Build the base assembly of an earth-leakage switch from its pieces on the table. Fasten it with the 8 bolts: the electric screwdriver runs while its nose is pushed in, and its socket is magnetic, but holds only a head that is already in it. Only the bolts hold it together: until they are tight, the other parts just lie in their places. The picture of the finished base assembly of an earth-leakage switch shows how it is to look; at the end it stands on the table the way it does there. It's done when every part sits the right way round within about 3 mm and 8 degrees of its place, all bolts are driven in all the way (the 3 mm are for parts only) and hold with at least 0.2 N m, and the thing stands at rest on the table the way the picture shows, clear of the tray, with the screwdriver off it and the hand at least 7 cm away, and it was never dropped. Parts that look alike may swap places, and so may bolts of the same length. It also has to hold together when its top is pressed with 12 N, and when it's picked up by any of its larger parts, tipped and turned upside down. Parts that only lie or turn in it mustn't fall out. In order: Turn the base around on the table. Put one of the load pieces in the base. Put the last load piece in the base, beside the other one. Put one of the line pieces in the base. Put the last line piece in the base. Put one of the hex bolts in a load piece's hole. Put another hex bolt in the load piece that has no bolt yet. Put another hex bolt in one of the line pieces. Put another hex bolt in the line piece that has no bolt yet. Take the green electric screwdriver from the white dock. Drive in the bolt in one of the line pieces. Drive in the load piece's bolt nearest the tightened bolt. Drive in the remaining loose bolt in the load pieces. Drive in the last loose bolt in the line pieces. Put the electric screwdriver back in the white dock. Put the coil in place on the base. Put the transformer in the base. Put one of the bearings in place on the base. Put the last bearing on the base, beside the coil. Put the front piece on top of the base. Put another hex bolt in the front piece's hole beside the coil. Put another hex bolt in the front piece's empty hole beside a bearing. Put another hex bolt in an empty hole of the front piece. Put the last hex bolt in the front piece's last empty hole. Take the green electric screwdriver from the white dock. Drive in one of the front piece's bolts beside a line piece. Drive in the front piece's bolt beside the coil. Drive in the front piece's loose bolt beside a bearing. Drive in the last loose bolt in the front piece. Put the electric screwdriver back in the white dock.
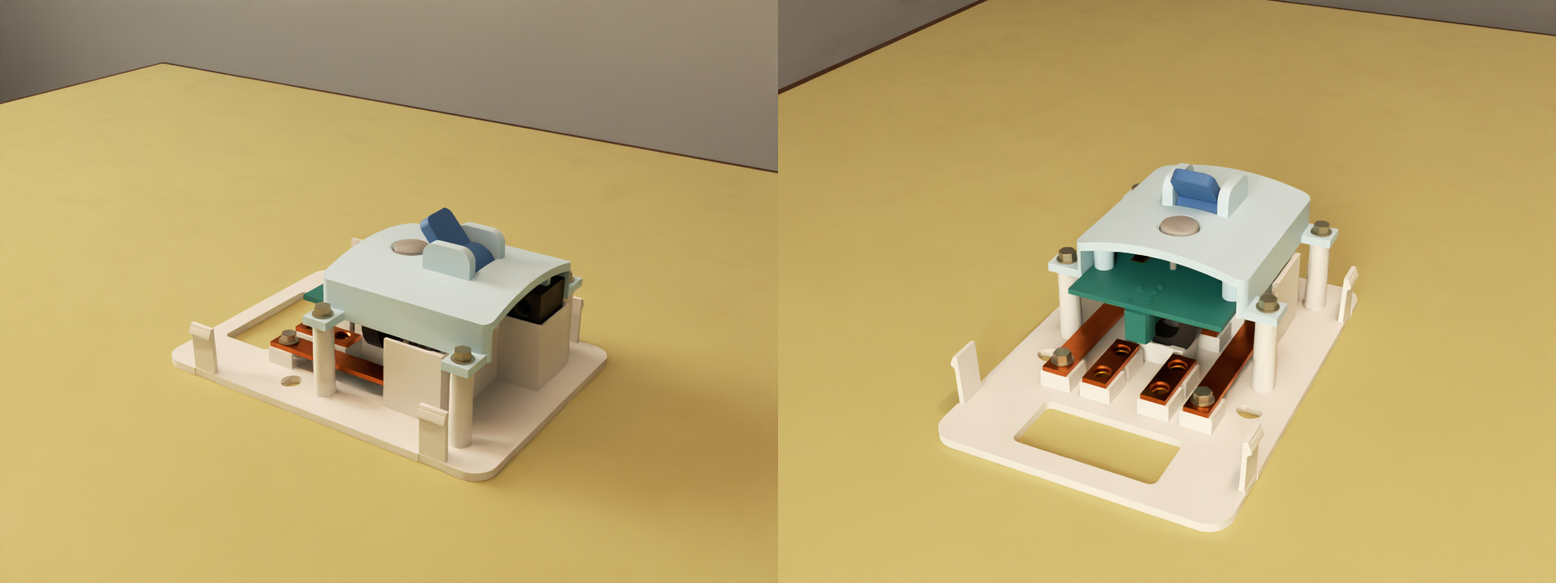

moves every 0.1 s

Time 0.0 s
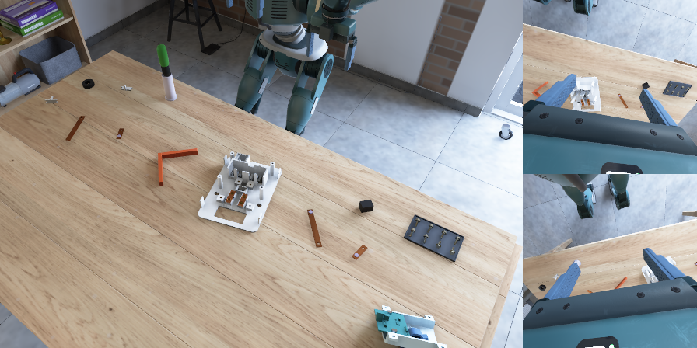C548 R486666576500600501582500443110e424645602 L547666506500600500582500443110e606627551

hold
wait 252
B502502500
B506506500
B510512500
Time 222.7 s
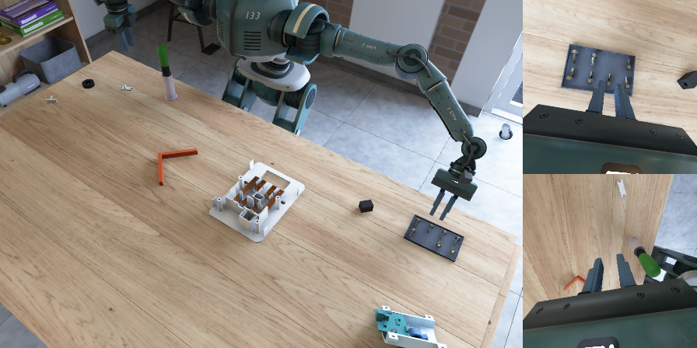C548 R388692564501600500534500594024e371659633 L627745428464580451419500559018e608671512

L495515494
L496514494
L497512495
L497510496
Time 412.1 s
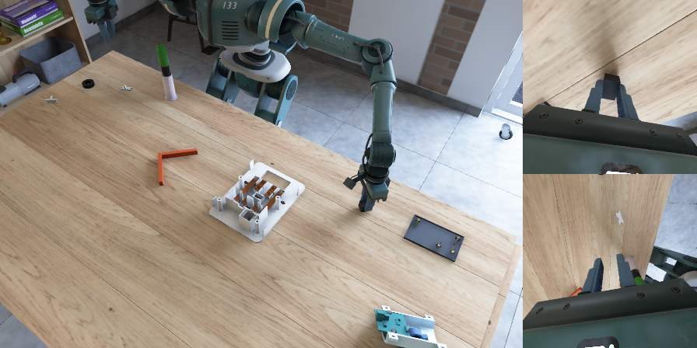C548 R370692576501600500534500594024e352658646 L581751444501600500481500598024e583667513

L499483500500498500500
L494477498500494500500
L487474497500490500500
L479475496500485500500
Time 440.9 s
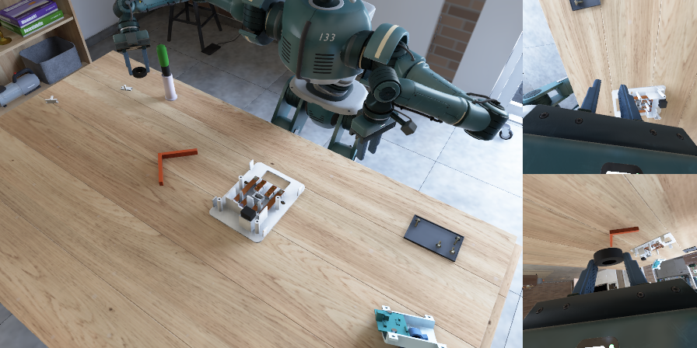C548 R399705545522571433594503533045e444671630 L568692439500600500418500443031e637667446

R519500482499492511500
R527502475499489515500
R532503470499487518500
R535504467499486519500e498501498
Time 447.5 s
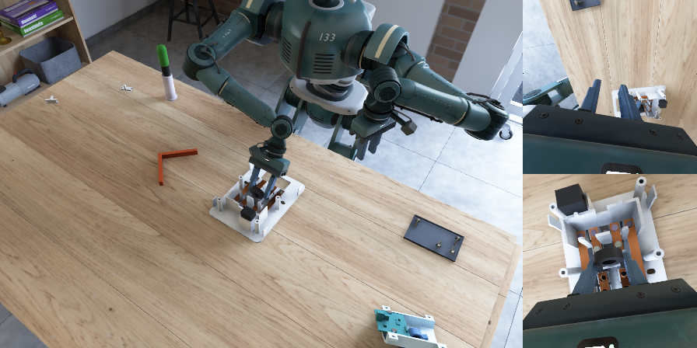C548 R498748451469584455418500557045e456669507 L568692439500600500418500443031e637667446

R500501500492500505500
R500501501490500507500
R500501501490500507500
R501501500491500506500
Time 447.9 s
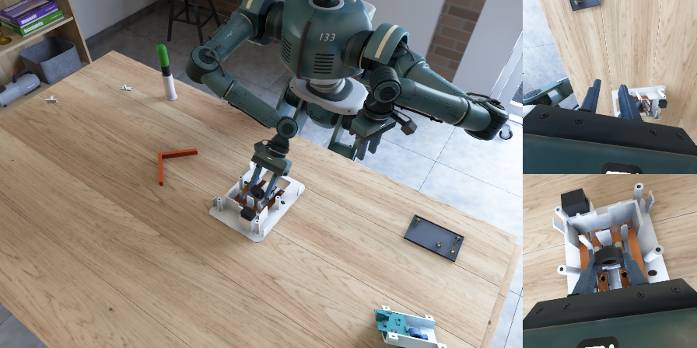C548 R499748452462574445418500557045e459671506 L568692439500600500418500443031e637667446

R500501500495500504500
R500502500
R499503500
R500504500
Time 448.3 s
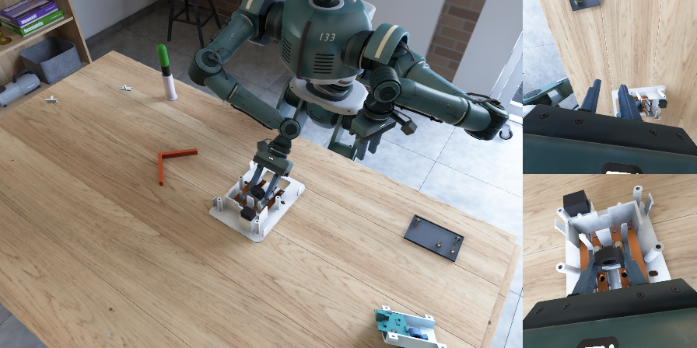C548 R499749452459571442418500557045e460672505 L568692439500600500418500443031e637667446

R500504500
R500504500
hold
hold
R500500500
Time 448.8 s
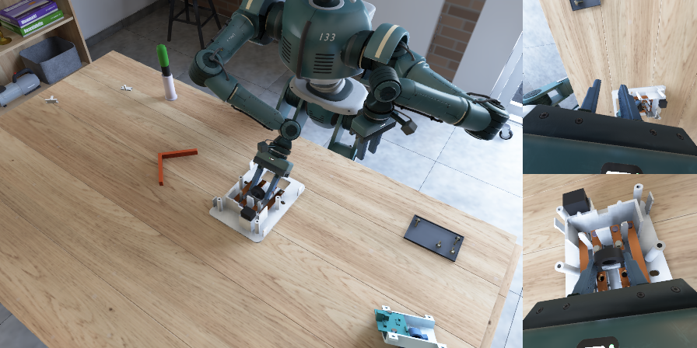C548 R499750452459570441418500557045e461673505 L568692439500600500418500443031e637667446

hold
R500500500500500500500
hold
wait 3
R499500500500500500514
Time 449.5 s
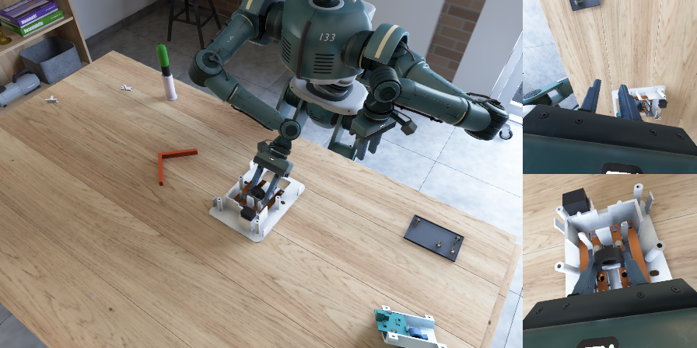C548 R499750452459570442418500557045e461672505 L568692439500600500418500443031e637667446

R499500500500500500507
hold
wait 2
R501498501
R502496503
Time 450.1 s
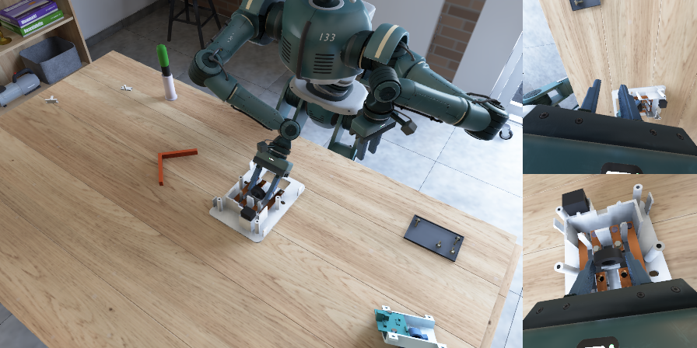C548 R499749452459570442418500557052e460672505 L568692439500600500418500443031e637667446

R503492504
R505488506
R507483509
R507483510
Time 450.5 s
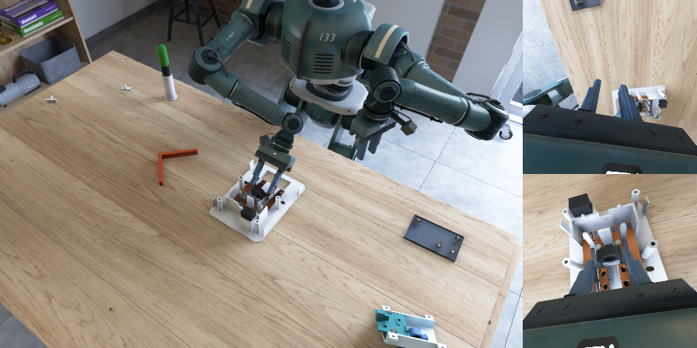C548 R501744455459570442418500557052e460670505 L568692439500600500418500443031e637667446

R505486507
R502491504
R501496502
hold
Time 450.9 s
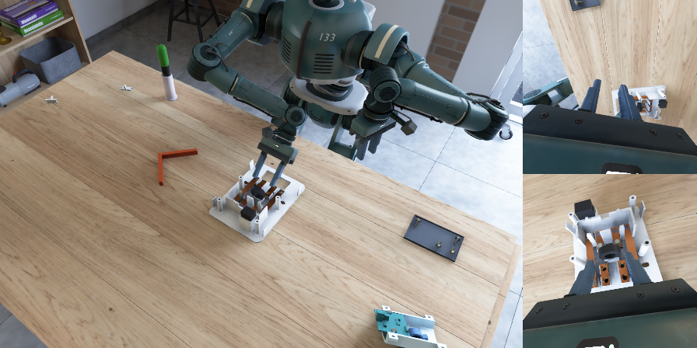C548 R502740457459570442418500557052e460668505 L568692439500600500418500443031e637667446

hold
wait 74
R500500500500500500464
R498497502
R496493505500501499500
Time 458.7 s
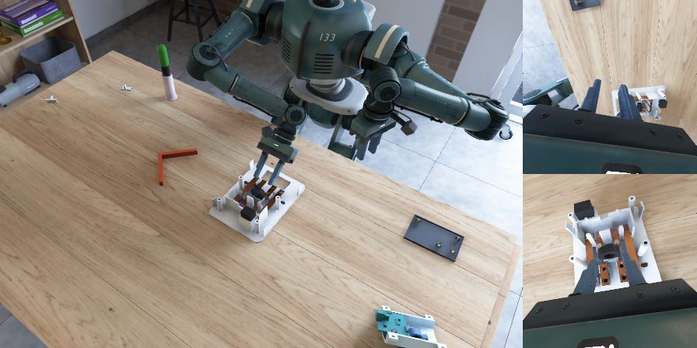C548 R502739457459570442418500557038e460667505 L568692439500600500418500443031e637667446

R491486509501502497500
R486479513501502496500
R481472518501503496500e475478519
R477468522501504495500 Le500500500
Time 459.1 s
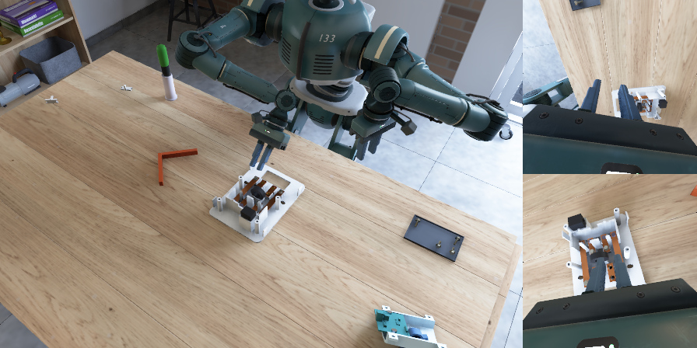C548 R495730464461573444420504560016e451661511 L568692439500600500418500443031e637668446

R474466525501505494500
R472465527501505494500
R470469529502506494500
R468470530502506493500
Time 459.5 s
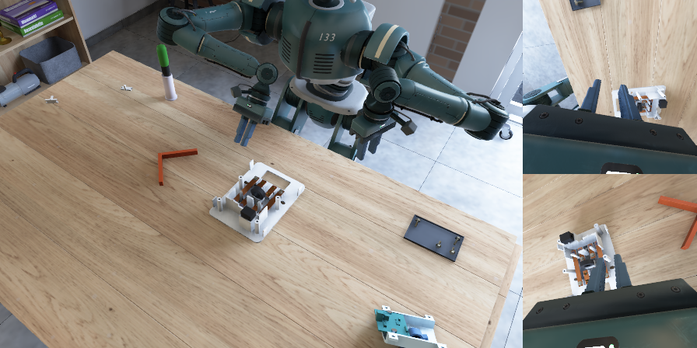C548 R483716475464578448426510566016e437652526 L568692439500600501418500443031e637667446

R467473531502506493500
R466475532502506493500e473488559
R466479533502507493500
R465482534502507493500
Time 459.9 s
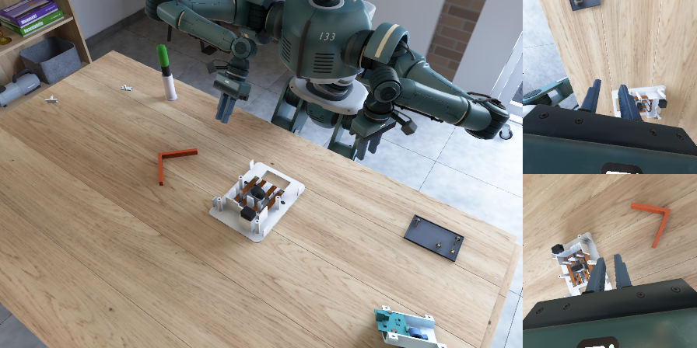C548 R469705489468583453434516573016e425647551 L568692439500600501418500443031e637667446

R464486536503508493500
R462488536503508493500
R462491537503508493500
R462493538503508493500
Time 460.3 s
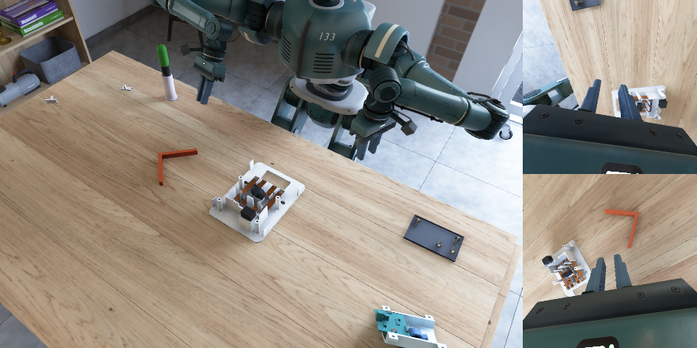C548 R453701504473587460444520581016e421652581 L568692439500600501418500443031e637667446

R463496538503508493500
R462497537503508494500
R462499537503508494500
R462500537503509494500
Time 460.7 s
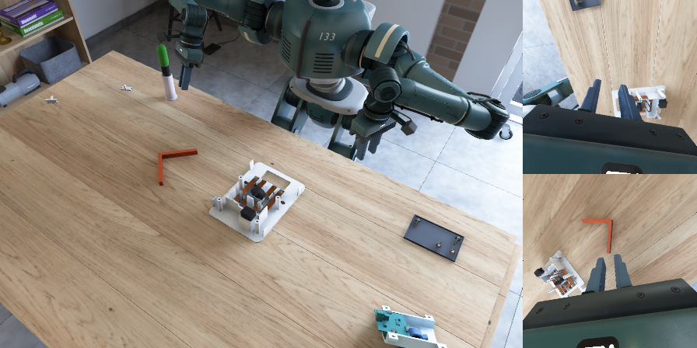C548 R437700520478591466456522587016e427661607 L568692439500600501418500443031e637667446

R463502537503509493500
R463503537504509494500e519519530
R462503537504509494500
R462503537504508494500
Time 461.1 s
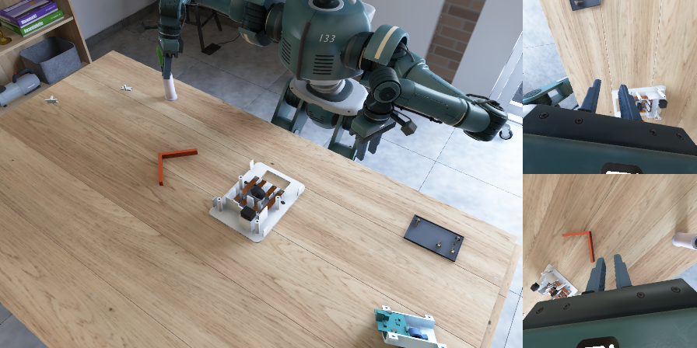C548 R421700535483595473470521593016e435669621 L568692439500600500418500443031e637668446

R462505537504508494500e514511515
R463507537504509495500
R463509536504509495500
R463512537505509495500
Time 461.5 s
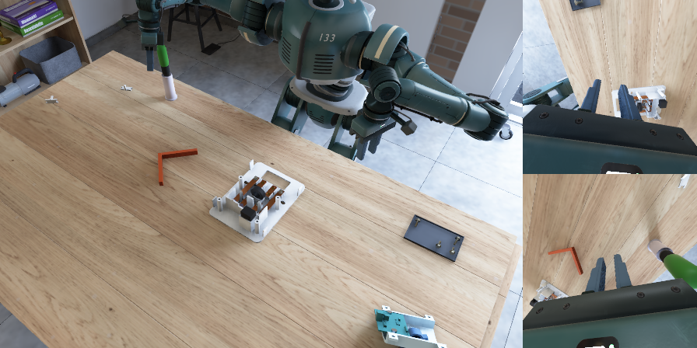C548 R405704551488597480483518597016e440673626 L568692439500600500418500443031e637668446

R464515536504509496500
R465518535504508496500e503503502
R465521534504508496500
R466524532504508496500
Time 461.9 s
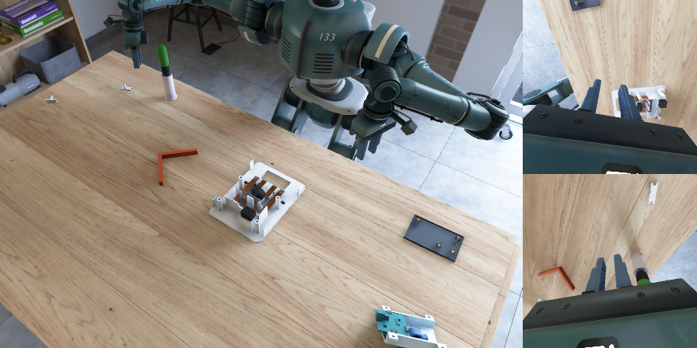C548 R390712566493599487496513599016e442674628 L568692439500600500418500443031e637667446

R468528531505508497500
R468530530504508497500
R470532529504507497500
R471534528504507498500e491498490
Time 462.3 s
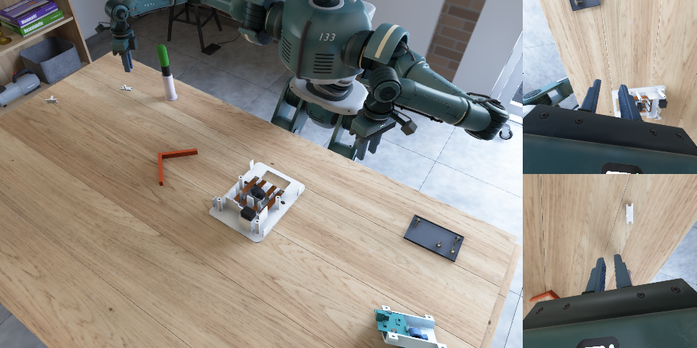C548 R377725578497600493507507600016e440671626 L568692439500600500418500443031e637667446

R473536526504506498500
R475536523503506498500
R480532519503505499500
R484525515503504500500
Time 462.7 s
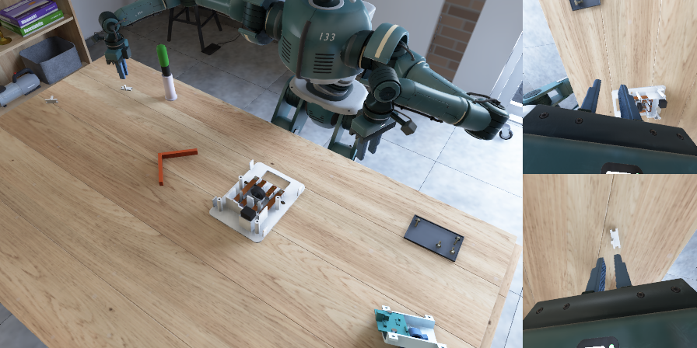C548 R367739588500600498515502599016e435670620 L568692439500600500418500443031e637667446

R489517510
R493510506501501500500
R497505503500501500500
hold
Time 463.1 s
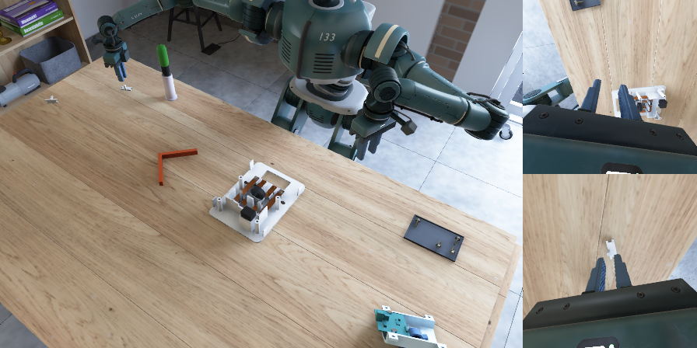C548 R365743590500600499517501599016e432668616 L568692439500600500418500443031e637667446

hold
hold
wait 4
R500503499
R500506499501500499500
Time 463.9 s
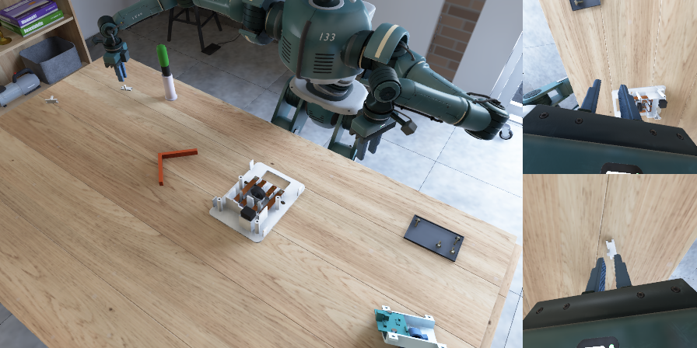C548 R365743590500600499517501598016e432669616 L568692439500600500418500443031e637667446

R499511499
R499515498501500499500
R500516498
R500514499
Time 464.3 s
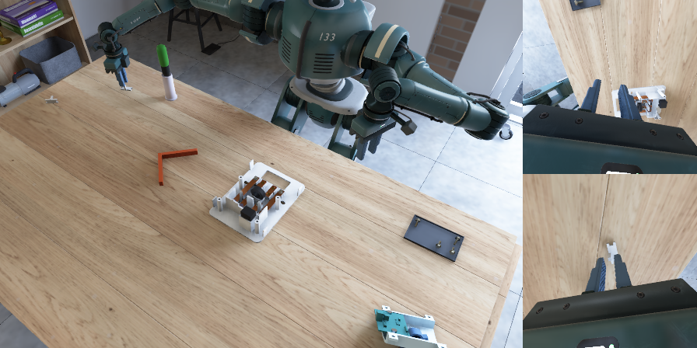C548 R364749590501600501517499598016e430668613 L568692439500600500418500443031e637667446

R500512500
R500510501
R500507500
R500505500
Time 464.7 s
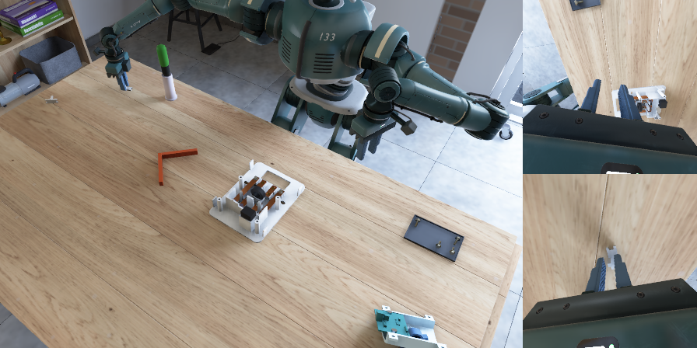C548 R364753590501600500517499598016e429668611 L568692439500600500418500443031e637667446

hold
hold
R500500500500500500484
hold
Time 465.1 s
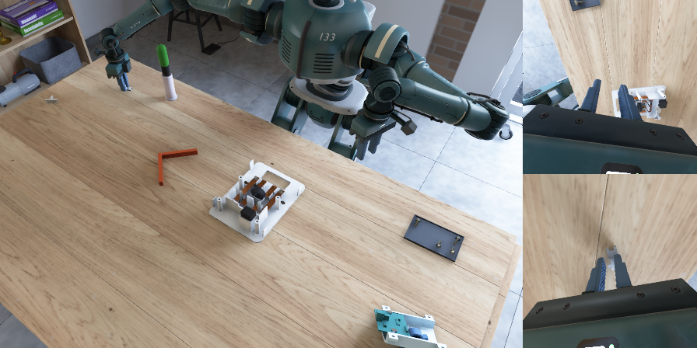C548 R364754590501600500517499598012e429668610 L568692439500600500418500443031e637667446

hold
hold
hold
hold
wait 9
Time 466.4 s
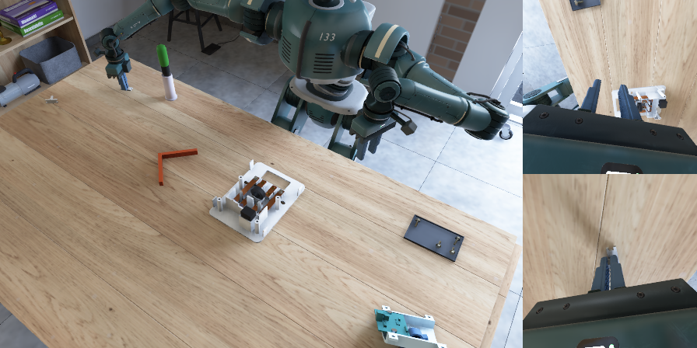C548 R364754590501600500517499598004e429668610 L568692439500600500418500443031e637667446

R500498500
R501496500
R501490499
R502483497500499500500
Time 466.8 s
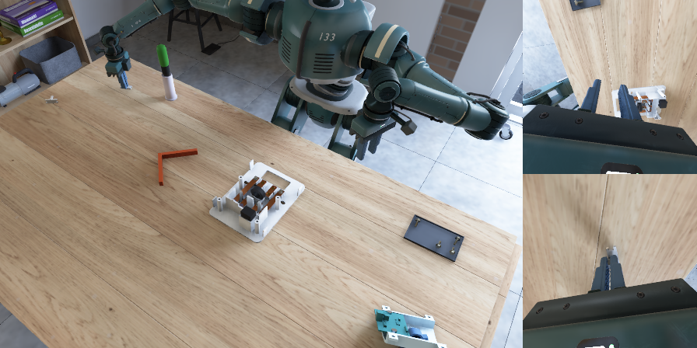C548 R365751589501600500517499599004e429668612 L568692439500600500418500443031e637667446

R506479491500498500500
R512477485500497500500
R518478476500495500500
R524481470500493499500
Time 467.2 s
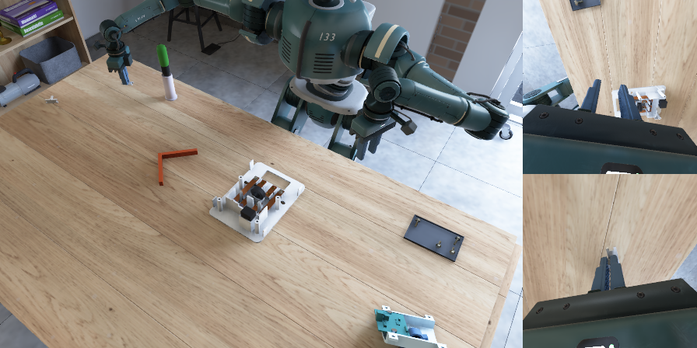C548 R371742582501600501511499599004e433669617 L568692439500600500418500443031e637667446

R528485465500492499500
R531488461500492499500
R533490459500491500500
R534491459499491500500
